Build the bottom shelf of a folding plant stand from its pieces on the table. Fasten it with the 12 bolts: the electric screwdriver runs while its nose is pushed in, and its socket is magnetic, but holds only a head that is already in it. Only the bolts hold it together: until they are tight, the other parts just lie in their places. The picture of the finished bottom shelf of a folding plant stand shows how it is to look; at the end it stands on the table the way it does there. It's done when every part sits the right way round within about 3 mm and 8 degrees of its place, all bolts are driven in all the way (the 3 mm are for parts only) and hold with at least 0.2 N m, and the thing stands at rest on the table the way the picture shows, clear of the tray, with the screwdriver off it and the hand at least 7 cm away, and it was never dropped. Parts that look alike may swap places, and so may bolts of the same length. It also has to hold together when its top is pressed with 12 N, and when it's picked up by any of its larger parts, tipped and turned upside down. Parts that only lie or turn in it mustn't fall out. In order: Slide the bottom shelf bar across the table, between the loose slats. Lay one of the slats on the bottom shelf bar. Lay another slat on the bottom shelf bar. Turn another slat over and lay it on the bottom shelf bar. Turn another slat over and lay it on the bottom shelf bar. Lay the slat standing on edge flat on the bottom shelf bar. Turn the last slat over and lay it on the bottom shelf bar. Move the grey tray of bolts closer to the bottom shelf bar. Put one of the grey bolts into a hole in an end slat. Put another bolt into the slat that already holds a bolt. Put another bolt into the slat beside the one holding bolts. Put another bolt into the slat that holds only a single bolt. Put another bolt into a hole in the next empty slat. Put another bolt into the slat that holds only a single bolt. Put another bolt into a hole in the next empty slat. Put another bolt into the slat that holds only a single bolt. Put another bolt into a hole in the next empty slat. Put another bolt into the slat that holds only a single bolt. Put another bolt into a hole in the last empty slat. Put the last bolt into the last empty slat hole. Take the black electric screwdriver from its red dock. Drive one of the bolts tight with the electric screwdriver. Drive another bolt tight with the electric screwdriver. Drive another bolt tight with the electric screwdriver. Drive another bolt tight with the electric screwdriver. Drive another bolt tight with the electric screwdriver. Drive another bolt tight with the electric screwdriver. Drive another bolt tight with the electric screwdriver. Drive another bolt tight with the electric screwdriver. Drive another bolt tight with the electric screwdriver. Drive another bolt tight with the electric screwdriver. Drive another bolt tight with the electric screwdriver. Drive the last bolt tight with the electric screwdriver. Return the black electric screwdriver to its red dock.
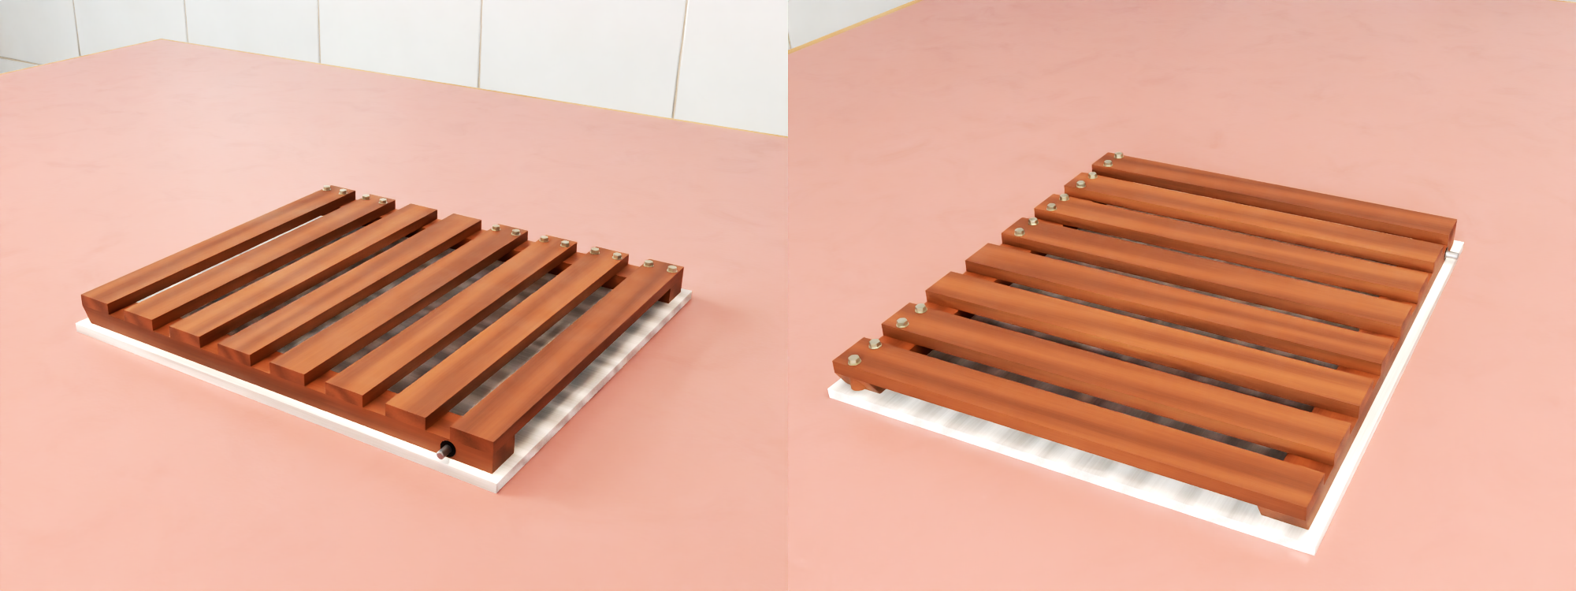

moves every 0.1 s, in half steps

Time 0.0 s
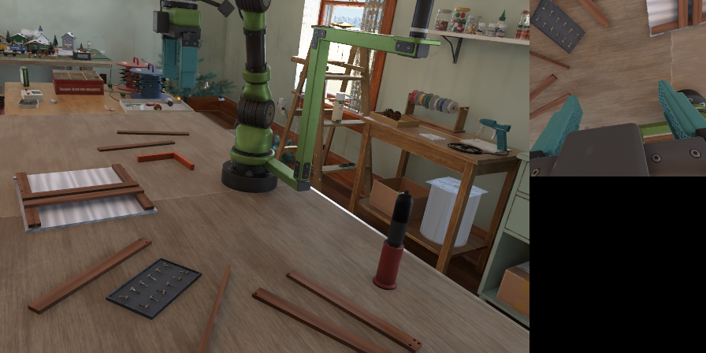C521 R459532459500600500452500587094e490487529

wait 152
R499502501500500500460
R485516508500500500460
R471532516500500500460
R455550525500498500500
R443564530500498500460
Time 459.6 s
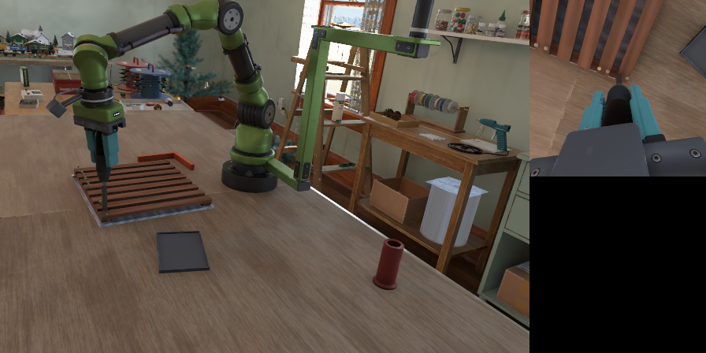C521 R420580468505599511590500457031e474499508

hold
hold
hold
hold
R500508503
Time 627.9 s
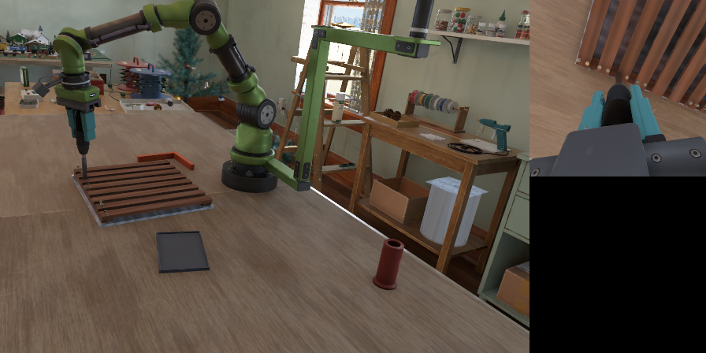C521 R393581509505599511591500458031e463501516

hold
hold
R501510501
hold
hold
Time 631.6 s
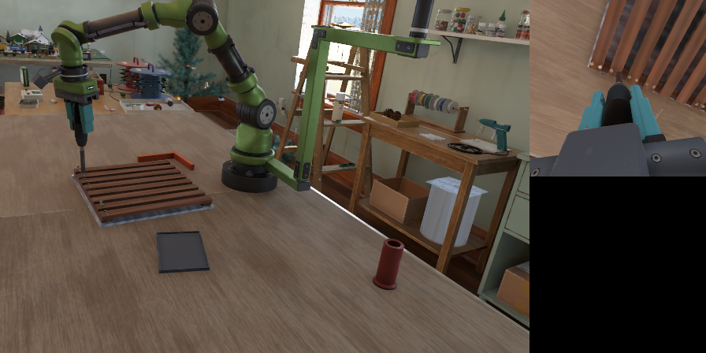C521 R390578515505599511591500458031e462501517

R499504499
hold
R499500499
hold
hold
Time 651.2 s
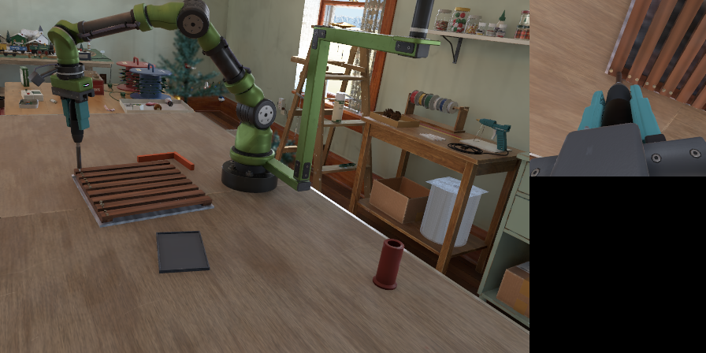C521 R384579523505599510591500458031e457503519

hold
hold
R500502500501500499500
hold
hold
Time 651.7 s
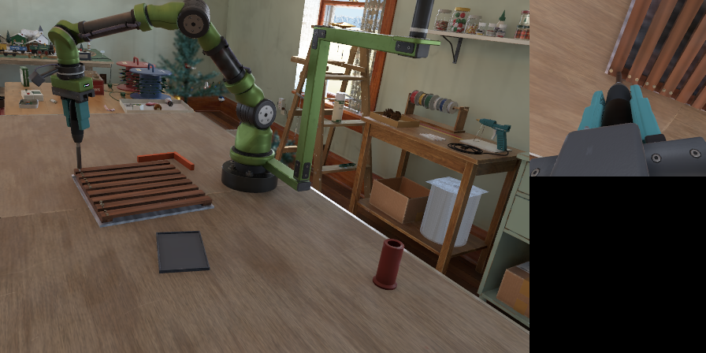C521 R384579523505599510591500458031e457503519

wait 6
R501502501
hold
R501504501
R501506501
R501508501
R501510501
R501512501
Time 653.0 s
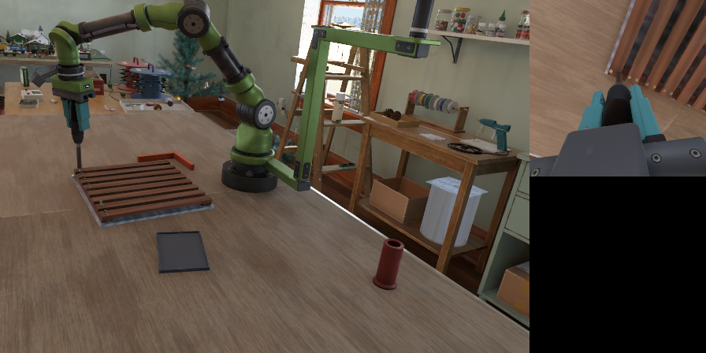C521 R384579523504599510591500458031e457503519

R501512501
R501510501
hold
hold
hold
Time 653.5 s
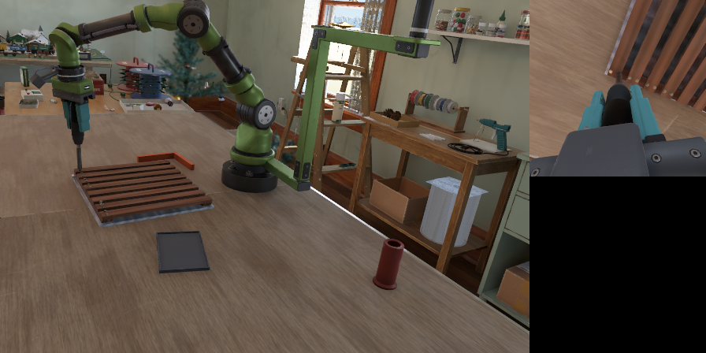C521 R384580523505599510591500458031e457503519

hold
hold
hold
hold
hold
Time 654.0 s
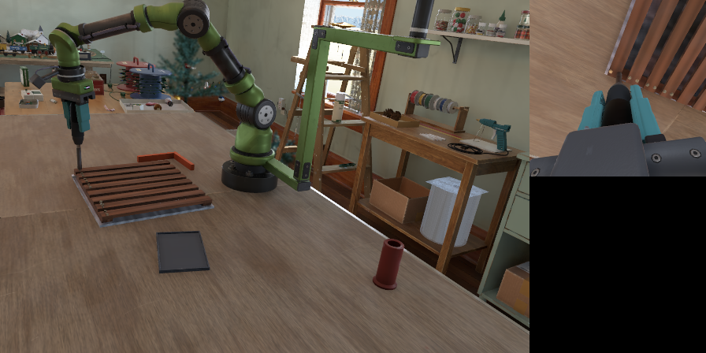C521 R384580523505599510591500458031e457503519

hold
hold
hold
hold
hold
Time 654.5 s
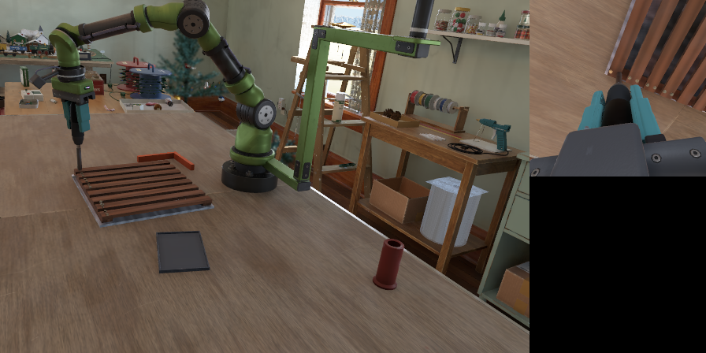C521 R384580523505599510591500458031e457503519

hold
hold
hold
hold
hold
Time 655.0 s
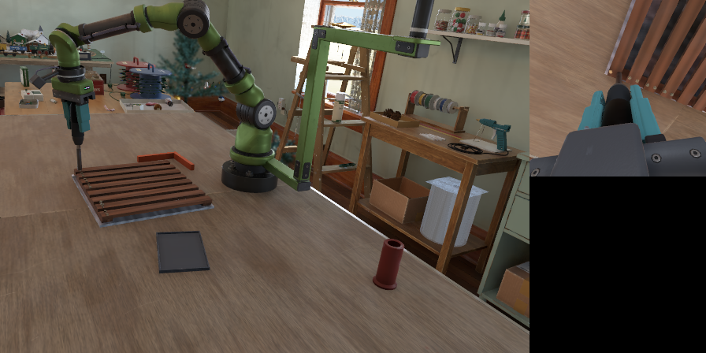C521 R384580523505599510591500458031e457503519

hold
hold
hold
R501506501
hold
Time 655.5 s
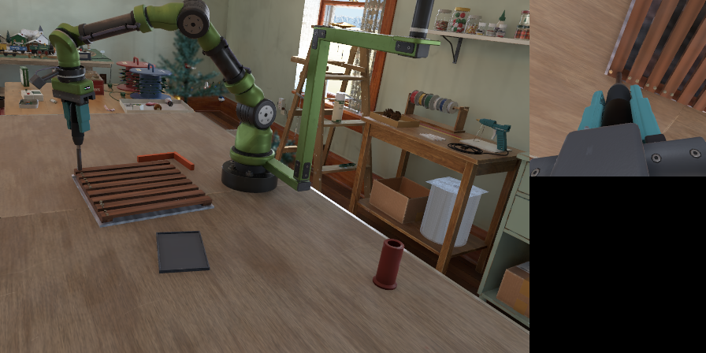C521 R384580523504599510591500458031e457503519

hold
hold
R501506501
hold
hold
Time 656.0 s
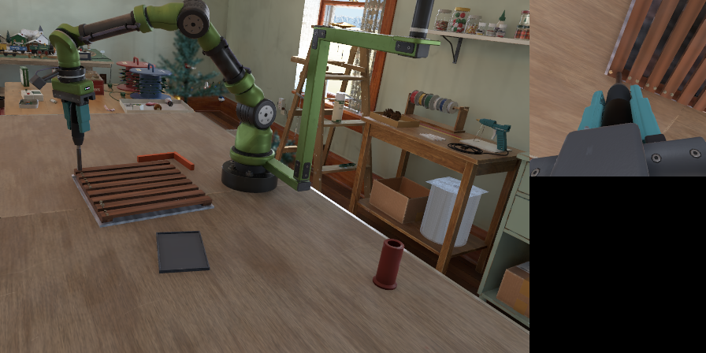C521 R384580523504599510591500458031e457503519

hold
R501506501
hold
hold
R501506501
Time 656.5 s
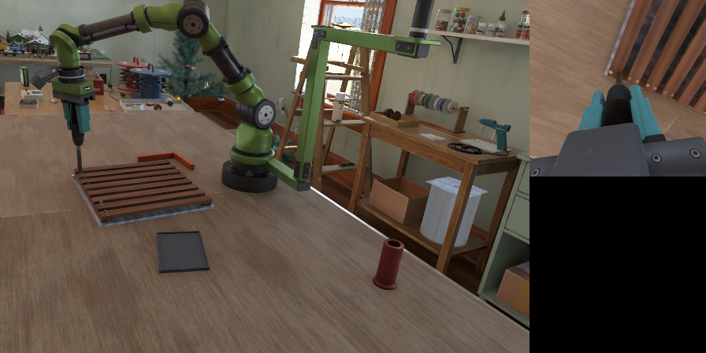C521 R384581523504599510591500458031e457503519

hold
hold
R501506501
hold
hold
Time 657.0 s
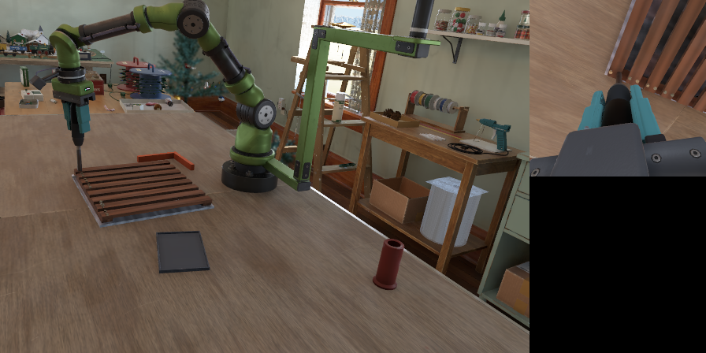C521 R384581523504599510591500458031e457503519

R501506501
hold
hold
R501506501
hold
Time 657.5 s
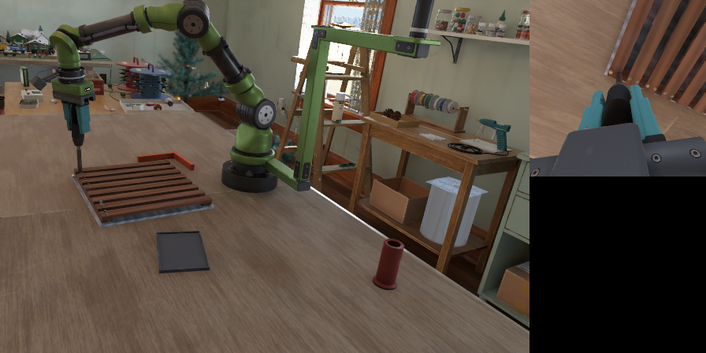C521 R384581523504599510591500459031e457503519

R501506501
hold
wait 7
R500504500501498499500
R499502499501494499500
R499496499
